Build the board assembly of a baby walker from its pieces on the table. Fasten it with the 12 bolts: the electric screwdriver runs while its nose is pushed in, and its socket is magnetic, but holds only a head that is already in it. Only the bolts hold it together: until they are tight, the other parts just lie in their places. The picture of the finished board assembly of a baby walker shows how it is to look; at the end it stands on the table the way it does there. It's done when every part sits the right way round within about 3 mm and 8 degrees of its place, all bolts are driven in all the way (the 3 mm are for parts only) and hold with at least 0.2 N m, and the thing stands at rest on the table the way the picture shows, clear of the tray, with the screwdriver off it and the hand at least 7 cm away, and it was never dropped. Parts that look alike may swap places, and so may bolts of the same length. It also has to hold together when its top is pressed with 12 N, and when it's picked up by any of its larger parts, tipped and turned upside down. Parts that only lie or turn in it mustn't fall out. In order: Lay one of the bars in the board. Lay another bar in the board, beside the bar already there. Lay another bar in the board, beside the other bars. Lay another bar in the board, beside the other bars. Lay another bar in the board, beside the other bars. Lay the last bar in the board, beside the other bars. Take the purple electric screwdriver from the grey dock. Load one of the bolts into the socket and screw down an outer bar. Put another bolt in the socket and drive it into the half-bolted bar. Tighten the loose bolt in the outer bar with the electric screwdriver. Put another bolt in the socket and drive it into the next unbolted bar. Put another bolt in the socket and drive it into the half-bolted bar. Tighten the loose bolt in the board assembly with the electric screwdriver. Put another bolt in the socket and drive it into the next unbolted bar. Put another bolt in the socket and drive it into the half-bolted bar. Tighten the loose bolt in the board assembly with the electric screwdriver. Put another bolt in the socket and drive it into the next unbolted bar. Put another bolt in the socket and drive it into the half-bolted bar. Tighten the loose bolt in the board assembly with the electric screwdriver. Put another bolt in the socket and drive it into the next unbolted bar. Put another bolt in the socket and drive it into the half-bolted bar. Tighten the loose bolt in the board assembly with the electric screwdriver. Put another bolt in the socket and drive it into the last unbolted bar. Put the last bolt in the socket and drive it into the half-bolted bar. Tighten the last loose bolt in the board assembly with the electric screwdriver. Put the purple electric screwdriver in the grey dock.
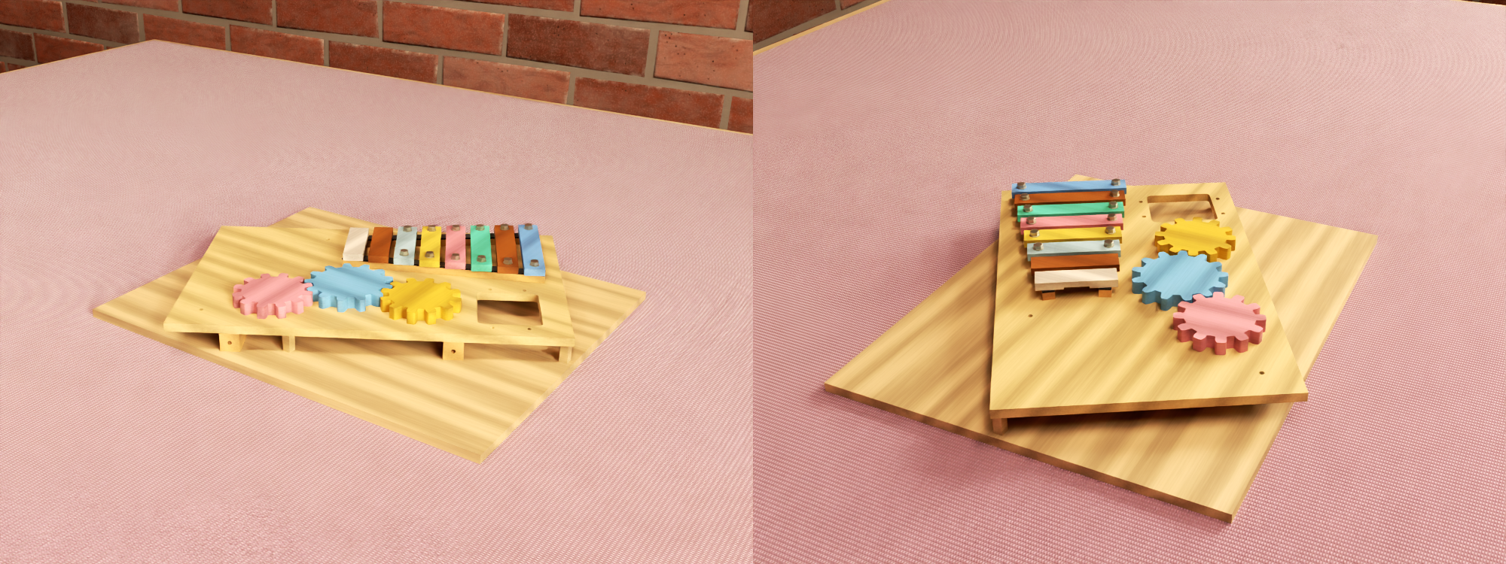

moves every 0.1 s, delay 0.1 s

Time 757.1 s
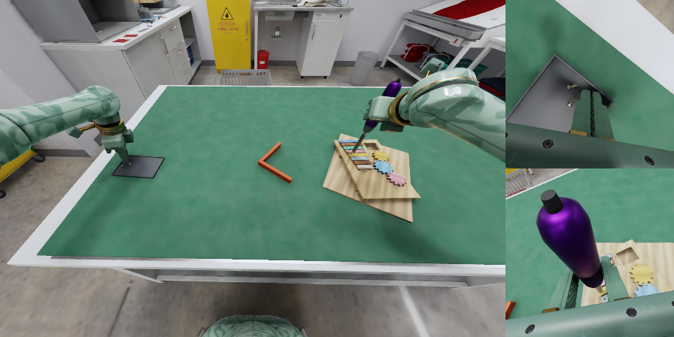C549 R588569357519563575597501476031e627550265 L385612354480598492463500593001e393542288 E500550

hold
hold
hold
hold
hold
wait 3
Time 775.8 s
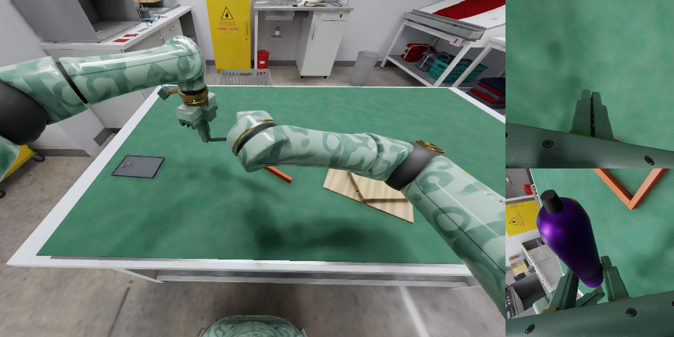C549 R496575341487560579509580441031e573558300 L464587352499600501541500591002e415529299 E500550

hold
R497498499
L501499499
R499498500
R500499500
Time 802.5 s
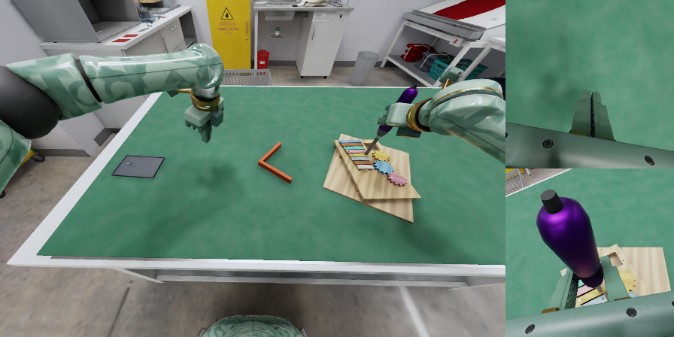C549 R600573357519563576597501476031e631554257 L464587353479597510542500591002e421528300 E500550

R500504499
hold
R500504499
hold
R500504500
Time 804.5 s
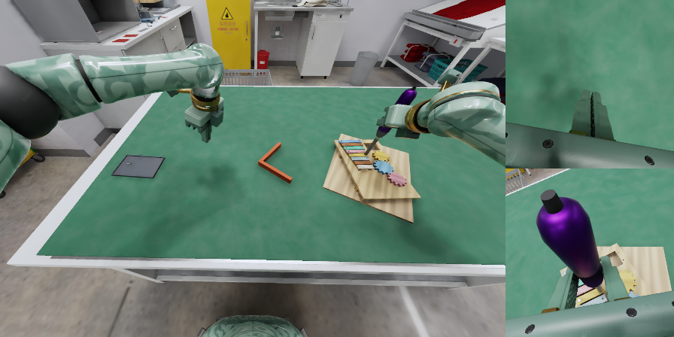C549 R600574357519563576597501476031e631554257 L464587353479597510541500591002e421528300 E500550

hold
hold
hold
hold
hold
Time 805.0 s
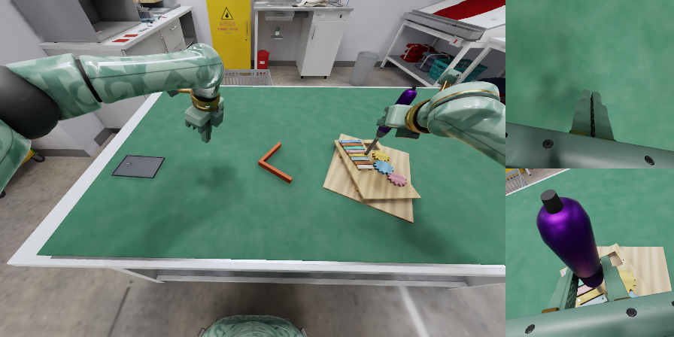C549 R600574357519563576597501476031e631554257 L464587353479597510542500591002e421528300 E500550

hold
hold
hold
R501503500499499500500
R500502500499497500500
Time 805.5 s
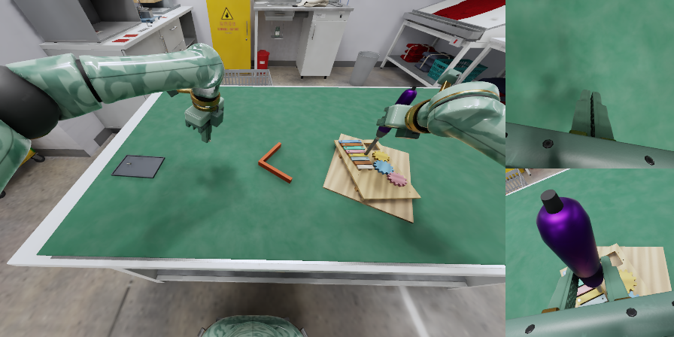C549 R600574357518563576597501476031e631554257 L464587353479597510542500591002e421528300 E500550

R500497500499497499500
R501487500499498499500
R502480500
R501482499501500500500
R500493499
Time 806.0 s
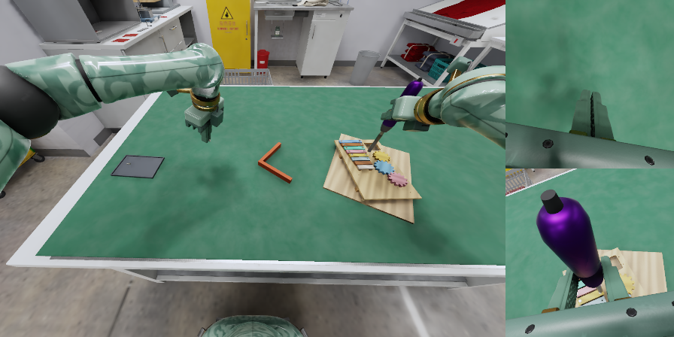C549 R600568357516564575598500479031e631552258 L464587353479597510541500591002e421527300 E500550

hold
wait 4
L500500499
hold
hold
hold
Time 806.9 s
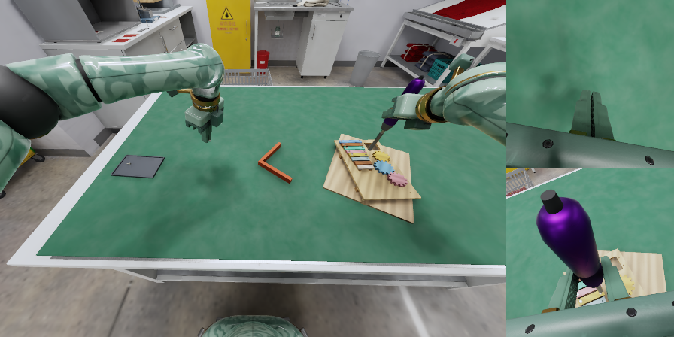C549 R601568357516563576598500479031e631552257 L464587353479597510541500591002e421527300 E500550

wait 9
R497499499
R488500498500501500500
R480500497
R475501498500502500500
R475502499500503500500
R482504499
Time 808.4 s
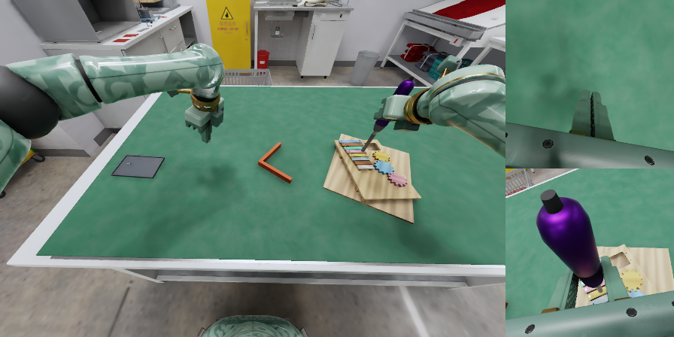C549 R592569356518564575597500477031e627555264 L464587353479597510541500591002e421528300 E500550

R491506499
R497504499
hold
hold
R500498499
hold
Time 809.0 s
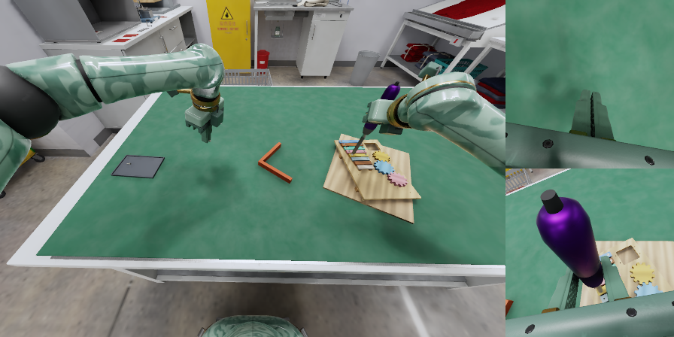C549 R588571356518564575597500476031e626556265 L464587353479597510542500591002e421528300 E500550

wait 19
R499500499
R498501498
hold
R499499497
R500499498
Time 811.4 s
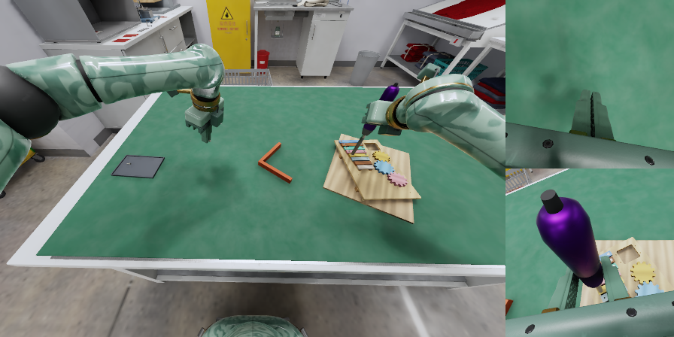C549 R588572356518564575597500476031e626556265 L464587353479597510542500591002e421528300 E500550

R501499500
R500499501
R498499500
R498500498
R498500496
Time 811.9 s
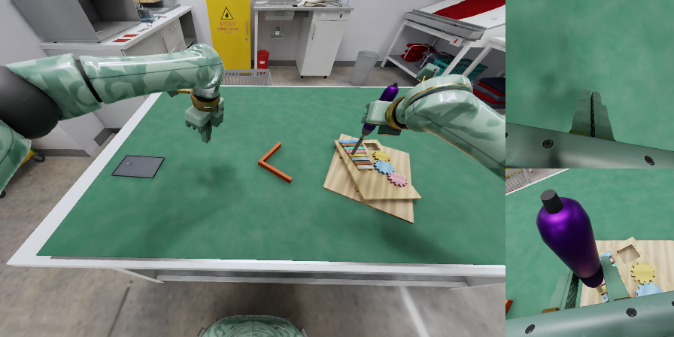C549 R587572356518564575597500476031e626557265 L464587353479597510541500591002e421528300 E500550

R500500496
R502501497
R502501499
R500501501
hold
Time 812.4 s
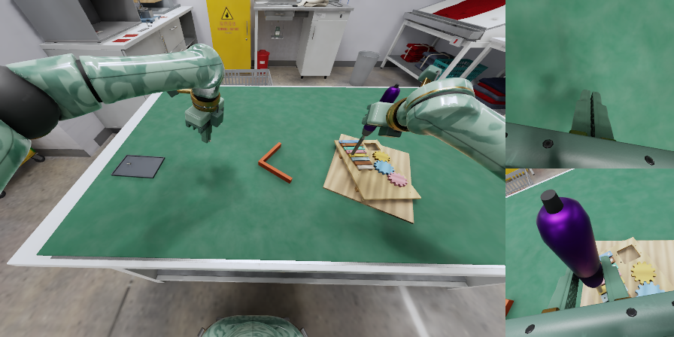C549 R588572356518563575597501476031e626557265 L464587353479597510541500591002e421528300 E500550

R499501499
hold
R500502498
R500504498
R499505497499500500500
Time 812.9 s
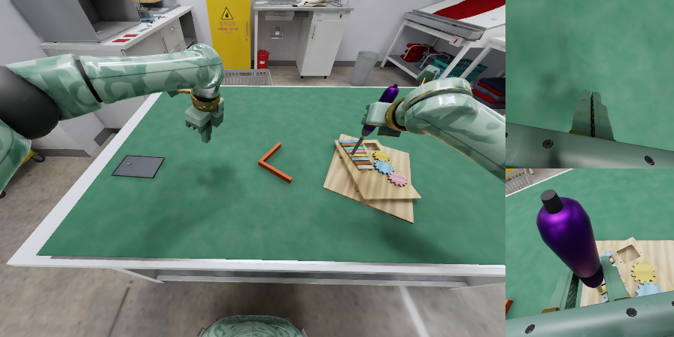C549 R588572356519563576597500476031e626557265 L464587353479597510542500591002e421528300 E500550

R500505498
hold
hold
R500503499
hold
